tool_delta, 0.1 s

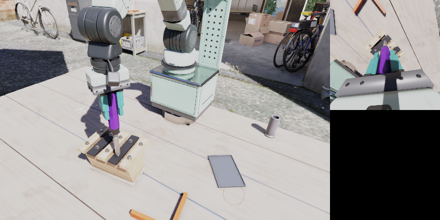R -136 314 484, 1 100 -1, -83 0 -55, 29. Camera 596, 1 53 85, 100 -2 0

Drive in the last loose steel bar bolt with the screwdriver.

R499499502500499500489
